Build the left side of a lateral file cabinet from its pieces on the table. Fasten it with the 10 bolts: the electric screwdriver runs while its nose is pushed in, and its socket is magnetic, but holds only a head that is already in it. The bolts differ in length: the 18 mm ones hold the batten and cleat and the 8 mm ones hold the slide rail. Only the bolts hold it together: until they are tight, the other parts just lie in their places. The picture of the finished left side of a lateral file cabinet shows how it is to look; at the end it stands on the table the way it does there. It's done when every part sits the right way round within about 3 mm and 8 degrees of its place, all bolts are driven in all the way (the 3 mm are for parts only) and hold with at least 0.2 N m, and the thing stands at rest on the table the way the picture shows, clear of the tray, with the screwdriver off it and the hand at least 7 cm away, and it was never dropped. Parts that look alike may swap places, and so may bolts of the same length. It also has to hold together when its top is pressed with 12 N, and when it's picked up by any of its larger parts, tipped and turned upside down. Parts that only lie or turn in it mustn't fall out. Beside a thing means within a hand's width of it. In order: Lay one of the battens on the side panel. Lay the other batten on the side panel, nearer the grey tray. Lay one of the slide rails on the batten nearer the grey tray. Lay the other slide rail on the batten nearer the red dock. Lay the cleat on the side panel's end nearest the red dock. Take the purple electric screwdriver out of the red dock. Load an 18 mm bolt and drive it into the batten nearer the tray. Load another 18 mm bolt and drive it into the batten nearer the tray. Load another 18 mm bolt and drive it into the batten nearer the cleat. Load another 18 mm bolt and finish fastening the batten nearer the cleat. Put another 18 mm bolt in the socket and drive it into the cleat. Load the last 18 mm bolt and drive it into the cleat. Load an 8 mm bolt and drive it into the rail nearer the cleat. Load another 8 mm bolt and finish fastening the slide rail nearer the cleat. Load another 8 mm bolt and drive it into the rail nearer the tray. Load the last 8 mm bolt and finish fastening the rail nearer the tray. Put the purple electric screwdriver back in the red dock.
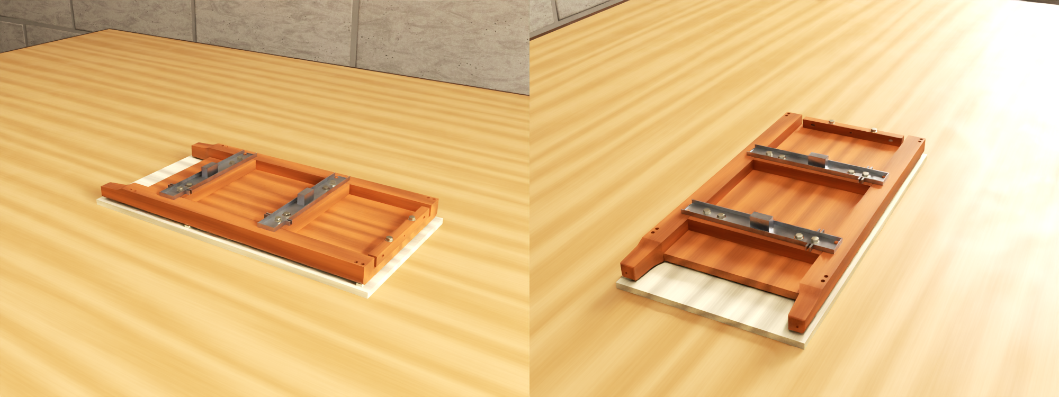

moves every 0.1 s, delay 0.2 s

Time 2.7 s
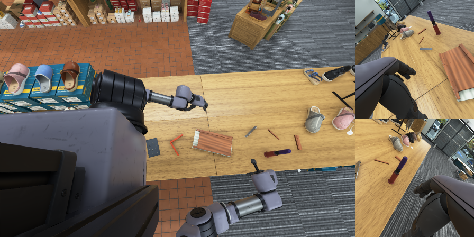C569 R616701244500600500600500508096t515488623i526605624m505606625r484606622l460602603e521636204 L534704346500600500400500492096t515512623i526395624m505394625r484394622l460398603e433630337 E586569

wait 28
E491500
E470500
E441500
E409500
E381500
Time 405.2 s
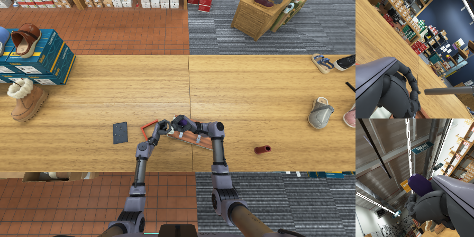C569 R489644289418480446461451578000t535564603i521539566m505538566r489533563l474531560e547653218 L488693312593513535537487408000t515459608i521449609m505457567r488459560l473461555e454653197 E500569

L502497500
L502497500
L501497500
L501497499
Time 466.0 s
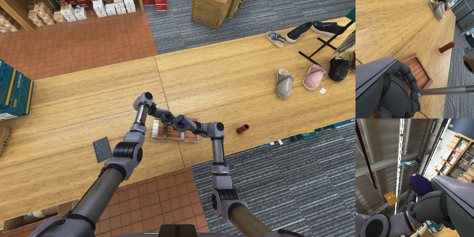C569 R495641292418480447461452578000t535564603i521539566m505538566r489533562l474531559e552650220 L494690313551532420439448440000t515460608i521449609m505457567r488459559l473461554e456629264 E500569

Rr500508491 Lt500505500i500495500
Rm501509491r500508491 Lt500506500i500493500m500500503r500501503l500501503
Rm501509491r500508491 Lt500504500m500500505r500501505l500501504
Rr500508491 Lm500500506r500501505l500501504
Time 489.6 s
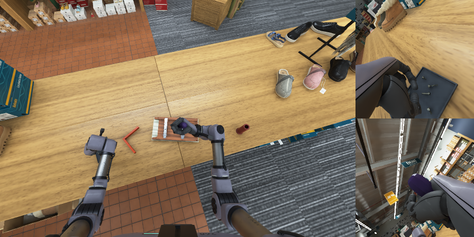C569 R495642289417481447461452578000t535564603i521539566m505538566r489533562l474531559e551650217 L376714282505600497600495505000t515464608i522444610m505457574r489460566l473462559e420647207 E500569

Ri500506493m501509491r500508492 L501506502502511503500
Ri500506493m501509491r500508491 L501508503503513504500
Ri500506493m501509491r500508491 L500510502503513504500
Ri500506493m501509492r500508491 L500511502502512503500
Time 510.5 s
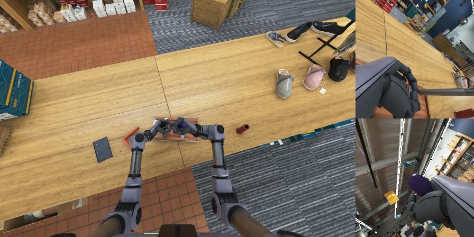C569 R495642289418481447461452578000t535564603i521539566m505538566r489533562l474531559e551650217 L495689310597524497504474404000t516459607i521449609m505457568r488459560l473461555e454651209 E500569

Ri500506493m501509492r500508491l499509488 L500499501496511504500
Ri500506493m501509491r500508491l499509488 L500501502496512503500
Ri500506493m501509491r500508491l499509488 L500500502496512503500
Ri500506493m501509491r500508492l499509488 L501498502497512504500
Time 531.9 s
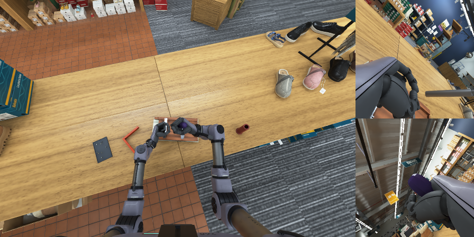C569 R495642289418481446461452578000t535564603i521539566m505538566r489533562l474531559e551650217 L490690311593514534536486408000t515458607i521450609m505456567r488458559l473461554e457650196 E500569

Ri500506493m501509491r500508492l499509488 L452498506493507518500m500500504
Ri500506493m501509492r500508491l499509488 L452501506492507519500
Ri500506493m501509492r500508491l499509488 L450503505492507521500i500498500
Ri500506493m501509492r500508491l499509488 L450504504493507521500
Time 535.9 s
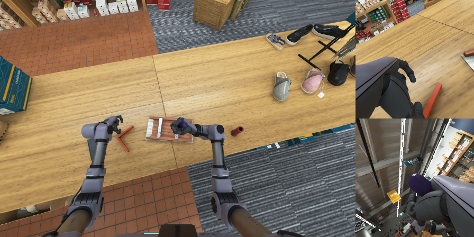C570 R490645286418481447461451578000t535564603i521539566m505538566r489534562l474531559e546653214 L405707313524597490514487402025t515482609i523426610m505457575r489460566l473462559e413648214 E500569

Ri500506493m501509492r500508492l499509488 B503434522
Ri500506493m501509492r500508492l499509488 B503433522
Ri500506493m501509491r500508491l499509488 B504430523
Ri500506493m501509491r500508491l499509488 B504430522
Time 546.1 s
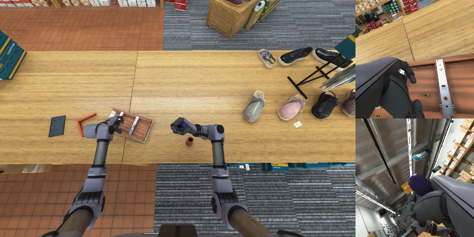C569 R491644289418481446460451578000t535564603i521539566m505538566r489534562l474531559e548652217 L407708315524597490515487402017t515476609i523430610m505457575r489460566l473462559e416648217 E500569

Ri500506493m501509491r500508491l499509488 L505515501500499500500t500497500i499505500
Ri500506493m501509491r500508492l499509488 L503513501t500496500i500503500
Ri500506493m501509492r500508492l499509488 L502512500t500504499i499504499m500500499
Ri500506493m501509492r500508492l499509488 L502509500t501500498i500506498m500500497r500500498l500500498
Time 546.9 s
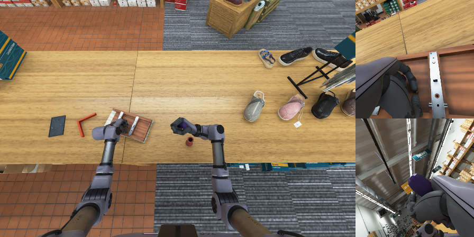C569 R491644289418481446460451578000t535564603i521539566m505538566r489534562l474531559e548652217 L411718315524596490515486402000t516467607i521446608m505457572r489460564l473462558e422649220 E500569

Ri500506493m501509491r500508492l499509488 L501500503
Ri500506493m501509491r500508492l499509489 L500500503
Ri500506493m501509491r500508492l499509489 L500500503
Ri500506493m501509491r500508491l499509488 L500500503
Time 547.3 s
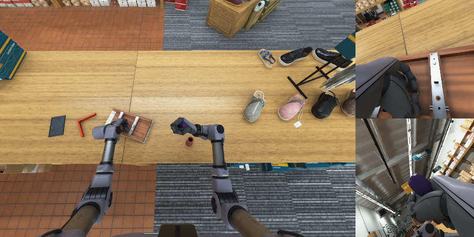C569 R491644289418481446460451578000t535564603i521539566m505538566r489534562l474531559e548652217 L411718317524596491515487402000t515465608i522443610m505457574r489460566l473462560e422649221 E500569

Ri500506493m501509491r500508491l499509488 L500500503
Ri500506493m501509491r500508491l499509488 L500500503
Ri500506493m501509491r500508491l499509488 L500500503
Ri500506493m501509491r500508491l499509488 L500500504
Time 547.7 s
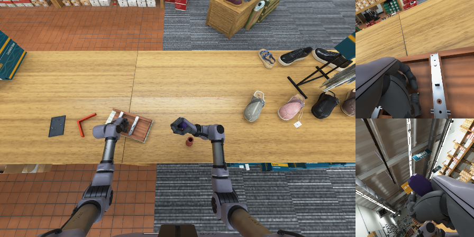C569 R491644289418481446460451578000t535564603i521539566m505538566r489534562l474531559e548652217 L411718318524597490515486402000t515465608i522443610m505457574r489460566l473462560e422649222 E500569

Ri500506493m501509491r500508491l499509488 L499499504
Ri500506493m501509491r500508491l499509488 L499496501501497502500
Ri500506493m501509491r500508491l499509488 L498492498501493504500
Ri500506493m501509491r500508491l499509488 L498492495502488506500
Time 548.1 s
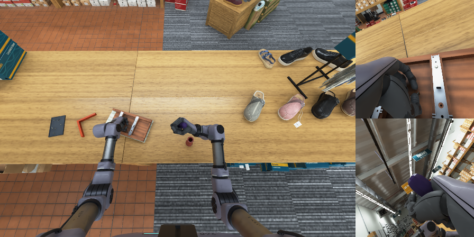C569 R491644289418481446460451578000t535564603i521539566m505538566r489534562l474531559e548652217 L411718319524597491515487402000t515465608i522443610m505457574r489460566l473462560e422648224 E500569

Ri500506493m501509491r500508491l499509488 L497492495502484507500
Ri500506493m501509491r500508491l499509488 L497493494502481508500
Ri500506493m501509491r500508491l499509488 L497493494501480510500
Ri500506493m501509491r500508491l499509488 L498495495500481510500
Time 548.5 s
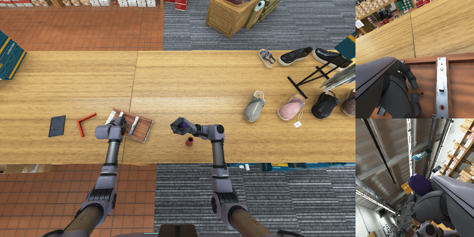C569 R491644289418481446460451578000t535564603i521539566m505538566r489534562l474531559e548652217 L409715318518598496532491406000t515465608i522443610m505457574r489460566l473462560e426650219 E500569

Ri500506493m501509492r500508491l499509488 L499497497500483508500
Ri500506493m501509492r500508491l499509488 L499499498500486507500
Ri500506493m501509491r500508491l499509488 L499500499499491505500
Ri500506493m501509491r500508491l499509488 L500500499499495503500
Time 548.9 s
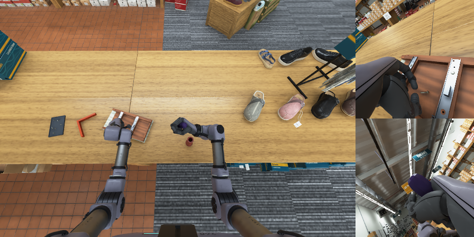C569 R491644289418481446460451578000t535564603i521539566m505538566r489534562l474531559e548652217 L407712316505600501558497419000t515465608i522443610m505457574r489460566l473462560e435652216 E500569

Ri500506493m501509491r500508491l499509488
Ri500506493m501509491r500508491l499509488
Ri500506493m501509491r500508491l499509488
Ri500506493m501509491r500508491l499509488
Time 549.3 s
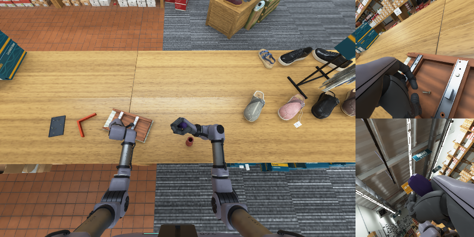C569 R491644289418481446460451578000t535564603i521539566m505538566r489534562l474531559e548652217 L407712316500600500565500424000t515465608i522443610m505457574r489460566l473462560e438652217 E500569

Ri500506493m501509491r500508491l499509488
Ri500506493m501509491r500508491l499509488
Ri500506493m501509491r500508491l499509488
Ri500506493m501509491r500508491l499509488
Ri500506493m501509491r500508491l499509488
Ri500506493m501509491r500508491l499509488
Ri500506493m501509491r500508491l499509488
Ri500506493m501509491r500508491l499509488
Ri500506493m501509491r500508491l499509488
Ri500506493m501509491r500508492l499509488
Ri500506493m501509491r500508492l499509488
Ri500506493m501509491r500508491l499509488
Ri500506493m501509491r500508491l499509488
Ri500506493m501509491r500508491l499509487
Ri500506493m501509491r500508491l499509487
Ri500506492m501509491r500508491l499509488
Ri500506493m501509491r500508492l499509488
Ri500506493m501509491r500508492l499509488
Ri500506493m501509492r500508492l499509488
Ri500506493m501509492r500508491l499509488
Ri500506493m501509492r500508491l499509488
Ri500506493m501509491r500508491l499509488
Ri500506493m501509491r500508492l499509488
Ri500506493m501509491r500508492l499509488
Ri500506493m501509491r500508492l499509488
Ri500506493m501509491r500508491l499509488
Ri500506493m501509491r500508491l499509488
Ri500506493m501509492r500508491l499509488
Ri500506493m501509492r500508492l499509488
Ri500506493m501509492r500508492l499509488
Ri500506493m501509491r500508492l499509488
Ri500506493m501509491r500508491l499509488
Ri500506493m501509491r500508491l499509488
Ri500506493m501509491r500508491l499509488 L501500502500504500500
Ri500506493m501509491r500508492l499509488 L502500504500510500500
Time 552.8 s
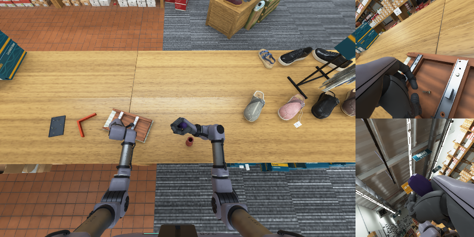C569 R491644289418481446460451578000t535564603i521539566m505538566r489534562l474531559e548652217 L407712315500600500565500424000t515465608i522443610m505457574r489460566l473462560e438652217 E500569

Ri500506493m501509491r500508492l499509488 L502500505501513500500
Ri500506493m501509492r500508492l499509488 L502502504501511500500
Ri500506493m501509492r500508491l499509488 L502504502500508500500
Ri500506493m501509492r500508491l499509488 L502505502500507500500
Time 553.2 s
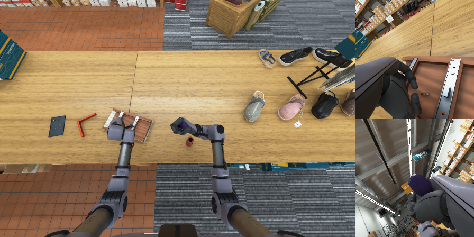C569 R491644289418481446460451578000t535564603i521539566m505538566r489534562l474531559e548652217 L408712317500600501554500416000t515465608i522443610m505457574r489460566l473462560e436652217 E500569

Ri500506493m501509491r500508491l499509488 L502505503500506500500
Ri500506493m501509491r500508492l499509488 L501505502500504500500
Ri500506493m501509491r500508492l499509488 L500506501
Ri500506493m501509491r500508492l499509488 L500506501500501500500
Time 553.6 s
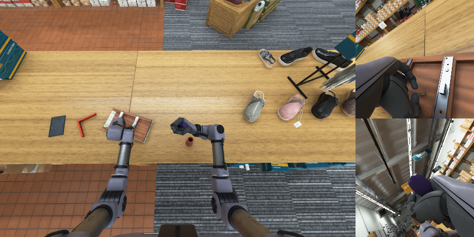C569 R491644289418481446460451578000t535564603i521539566m505538566r489534562l474531559e548652217 L409715318500600500546500411000t515465608i522443610m505457574r489460566l473462560e435652217 E500569

Ri500506493m501509491r500508491l499509488 L500505501
Ri500506493m501509491r500508491l499509488 L500503501
Ri500506493m501509491r500508491l499509488 L500501500
Ri500506493m501509492r500508492l499509488
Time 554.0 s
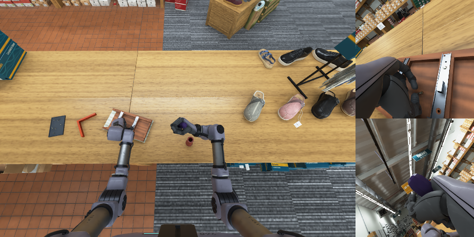C569 R491644289418481446460451578000t535564603i521539566m505538566r489534562l474531559e548652217 L409717318500600500544500410000t515465608i522443610m505457574r489460566l473462560e435652218 E500569

Ri500506493m501509492r500508492l499509488
Ri500506493m501509492r500508492l499509488
Ri500506493m501509491r500508491l499509488
Ri500506493m501509491r500508491l499509488
Ri500506493m501509491r500508491l499509488
Ri500506493m501509491r500508492l499509488
Ri500506493m501509491r500508492l499509488 L500501500
Ri500506493m501509491r500508492l499509488 L500503500
Ri500506493m501509492r500508492l499509488 L501505500
Ri500507493m501509492r500508491l499509488 L501504500
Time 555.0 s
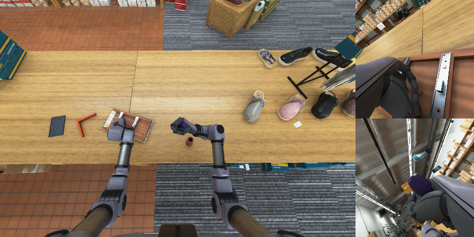C569 R491644289418481446460451578000t535564603i521539566m505538566r489534562l474531559e548652217 L409718318500600500544500410000t515465608i522443610m505457574r489460566l473462560e435652218 E500569

Ri500507493m501509492r500508491l499509488 L500503501
Ri500506493m501509491r500508491l499509488
Ri500506493m501509491r500508491l499509488 L500501500
Ri500506493m501509491r500508492l499509488 Lt500498500i500501500
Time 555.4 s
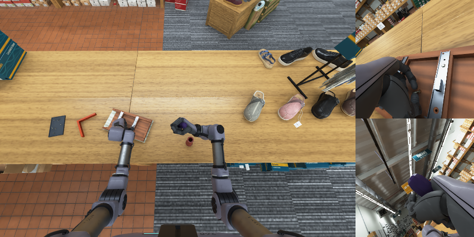C569 R491644289418481446460451578000t535564603i521539566m505538566r489534562l474531559e548652217 L409719318500600500544500410000t515465608i522443609m505457574r489460566l473462560e436652219 E500569

Ri500506493m501509491r500508492l499509488 Lt500495500i499505500
Ri500506493m501509491r500508492l499509488
Ri500506493m501509491r500508491l499509488 Lt500496500i500505500
Ri500506493m501509491r500508491l499509488 Lt500497500i500503500
Ri500506493m501509491r500508491l499509488 L500500500t500501500i500501500
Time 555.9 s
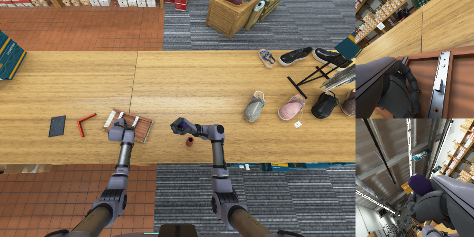C569 R491644289418481446460451578000t535564603i521539566m505538566r489534562l474531559e548652217 L409719318500600500544500410000t515460608i521448609m505457574r489460566l473462560e436652219 E500569

Ri500506493m501509491r500508492l499509488 Lt501499499i500503498m500500499r500500499l500500499
Ri500506493m501509491r500508492l499509488 L500498500t501496497i499505496m500500497r500500497l500500497
Ri500506493m501509491r500508492l499509488 L500496500t501494497
Ri500506493m501509492r500508491l499509488 L500493500i500506496m500500497r500500497
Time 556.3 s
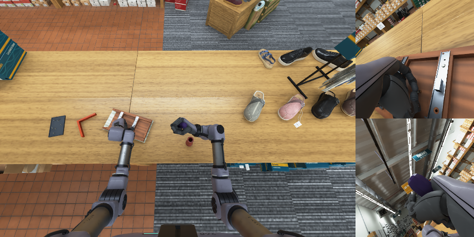C569 R491644289418481446460451578000t535564603i521539566m505538566r489534562l474531559e548652217 L409719318500600500544500410000t515460608i521449609m505457574r489460565l473462559e436652219 E500569

Ri500506493m501509492r500508491l499509488 L500491500t501497499i500503498m500500497r500500497l500500498
Ri500506493m501509491r500508491l499509488 L500493501m500500497l500500498
Ri500506493m501509491r500508491l499509488 Lm500500497r500499498l500500498
Ri500506493m501509491r500508491l499509488 Ll500499498
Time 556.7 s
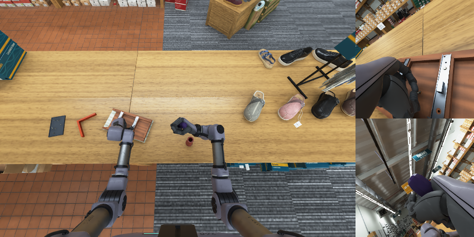C569 R493642287417481447461451578000t535564603i521539566m505538566r489534562l474531559e549651215 L411714318500600500543500410000t515459607i521449609m505457569r489460561l473462556e436650217 E500569

Ri500506493m501509491r500508492l499509489 L500500500r500499499
Ri500506493m501509491r500508492l499509489
Ri500506493m501509491r500508492l499509488
Ri500506493m501509491r500508491l499509488
Ri500506493m501509491r500508491l499509488
Ri500506493m501509491r500508491l499509488
Ri500506493m501509491r500508491l499509488
Ri500506493m501509491r500508491l499509488
Ri500506493m501509491r500508491l499509488
Ri500506493m501509491r500508491l499509488
Ri500506493m501509491r500508491l499509488
Ri500506493m501509491r500508491l499509488
Ri500506493m501509491r500508491l499509488
Ri500506493m501509491r500508491l499509488
Ri500506493m501509491r500508491l499509488
Ri500506493m501509491r500508491l499509488
Ri500506493m501509491r500508491l499509488 Li500504498
Ri500506493m501509491r500508491l499509488
Ri500506493m501509491r500508491l499509488
Ri500506493m501509491r500508491l499509488
R500501501i500506493m501509491r500508491l499509488 L504495500500500498500
R500505502i500506493m501509491r500508491l499509488 L511487499501500496500t502498499
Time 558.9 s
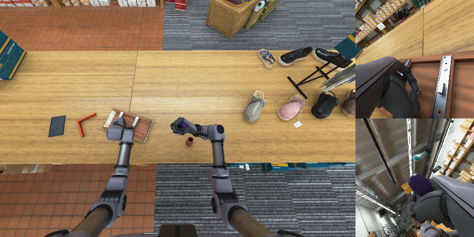C569 R491644289418481446460451578000t535564603i521539566m505538566r489534562l474531559e548652217 L409716318500600500544500410000t515459607i521449609m505457567r488459560l473461554e435652218 E500569

R501506503i500506493m501509491r500508491l499509488 L521482498503500491500
R501504503i500506493m501509491r500508491l499509488 L532481496506500482500
Ri500506493m501509491r500508491l499509488 L539482496508500476500
Ri500506493m501509491r500508491l499509488 L543484496509499473500
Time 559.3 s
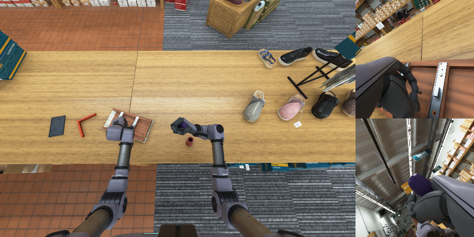C569 R491645289418481446460451578000t535564603i521539566m505538566r489534562l474531559e548652218 L414711318507600503545499410000t515460607i521449609m505457567r488459560l473461554e436652215 E500569

R500500500i500506493m501509491r500508491l499509488 L545487496509499472500
Ri500506493m501509492r500508491l499509488 L546489496509500472500
Ri500506493m501509492r500508491l499509488 L546491496509500472500
Ri500506493m501509491r500508491l499509488 L547492495509499472500
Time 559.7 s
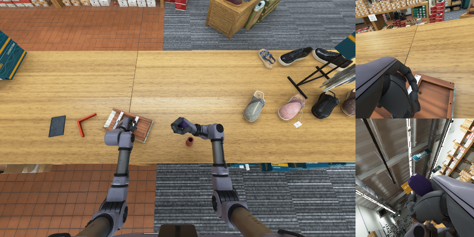C569 R491646290418481446460451578000t535564603i521539566m505538566r489534562l474531559e549652219 L433704317542589515544494411000t515460607i521449609m505457567r488459560l473461554e438653207 E500569

Ri500506492m501509491r500508491l499509488 L547493494509499473500
Ri500506492m501509491r500508491l499509488 L547495494509499474500
Ri500506493m501509491r500508491l499509488 L547496494509499473500
Ri500506493m501509491r500508491l499509488 L546496494509500474500
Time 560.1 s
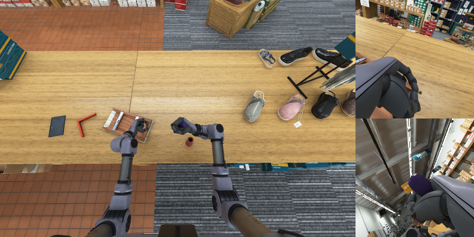C569 R491646290418481446460451578000t535564603i521539566m505538566r489534562l474531559e549652219 L455699315573564526542489410000t515460608i521449609m505457567r488459560l473461554e442653201 E500569

Ri500506493m501509491r500508491l499509488 L546497494509500476500
Ri500506493m501509491r500508491l499509488 L546499495508499477500
Ri500506493m501509491r500508491l499509488 L539501496506499483500
Ri500506493m501509491r500508491l499509488 L527501497503500492500
